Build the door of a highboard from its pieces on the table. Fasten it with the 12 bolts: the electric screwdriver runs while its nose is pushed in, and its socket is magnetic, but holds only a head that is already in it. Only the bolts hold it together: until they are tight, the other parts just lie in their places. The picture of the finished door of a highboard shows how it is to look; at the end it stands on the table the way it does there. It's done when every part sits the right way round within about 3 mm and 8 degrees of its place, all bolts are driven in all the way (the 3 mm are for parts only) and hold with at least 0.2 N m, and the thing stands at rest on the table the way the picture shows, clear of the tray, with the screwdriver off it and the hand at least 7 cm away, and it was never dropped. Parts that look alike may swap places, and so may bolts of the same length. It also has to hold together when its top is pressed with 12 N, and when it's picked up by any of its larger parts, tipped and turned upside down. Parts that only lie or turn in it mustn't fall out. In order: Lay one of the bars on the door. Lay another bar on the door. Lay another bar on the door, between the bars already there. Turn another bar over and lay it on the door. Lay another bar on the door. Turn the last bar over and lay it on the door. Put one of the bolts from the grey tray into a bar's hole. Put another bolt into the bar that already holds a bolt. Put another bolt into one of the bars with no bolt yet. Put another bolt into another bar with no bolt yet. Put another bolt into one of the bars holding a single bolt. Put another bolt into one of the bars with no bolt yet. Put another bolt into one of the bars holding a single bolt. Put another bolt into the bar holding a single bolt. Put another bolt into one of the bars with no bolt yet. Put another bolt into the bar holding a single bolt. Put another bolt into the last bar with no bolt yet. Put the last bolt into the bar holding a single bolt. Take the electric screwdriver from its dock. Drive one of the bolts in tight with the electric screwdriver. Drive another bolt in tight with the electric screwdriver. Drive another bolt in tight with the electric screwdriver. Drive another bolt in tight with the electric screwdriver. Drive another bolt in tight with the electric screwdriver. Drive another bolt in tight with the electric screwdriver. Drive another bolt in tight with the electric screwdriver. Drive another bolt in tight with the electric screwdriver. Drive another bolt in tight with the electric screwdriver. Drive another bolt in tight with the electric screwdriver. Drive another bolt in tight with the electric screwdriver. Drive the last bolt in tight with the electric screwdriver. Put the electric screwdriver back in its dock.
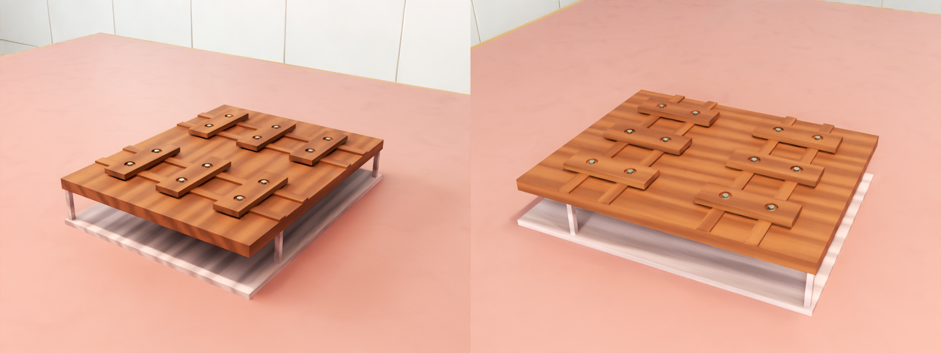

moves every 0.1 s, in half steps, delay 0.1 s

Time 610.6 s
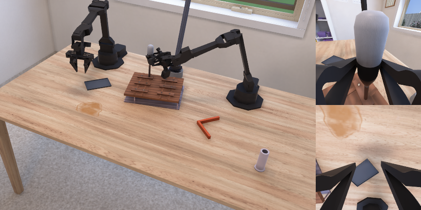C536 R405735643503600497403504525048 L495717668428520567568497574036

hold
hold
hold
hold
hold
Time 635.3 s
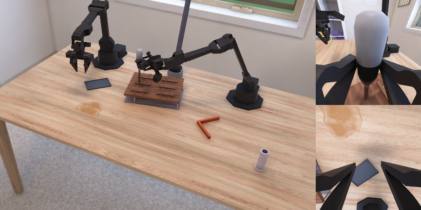C536 R405735643503600497403504525048 L481717652421521558558497581036

hold
L501472494
L497474505
L496474511
hold
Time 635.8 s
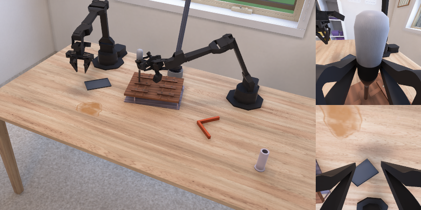C536 R405735643503600497403504525048 L481717652421521558558497581036

L499474504
L502474491
L503474485
L501474487
L500474492
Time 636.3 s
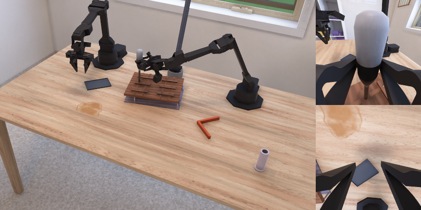C536 R405735643503600497403504525048 L481717652421521558558497581036

L499474496
L500474498
hold
hold
hold
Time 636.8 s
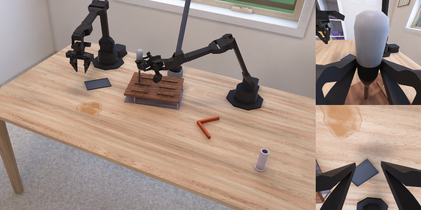C536 R405735643503600497403504525048 L481717652421521558558497581036

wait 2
L502480498
L505486497
L507494496
L508500498
L510506498
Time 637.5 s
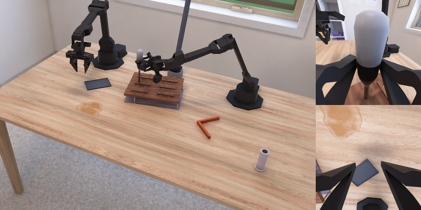C536 R405735643503600497403504525048 L481717652421520557558497581036

L510512500
L510514500
hold
hold
hold
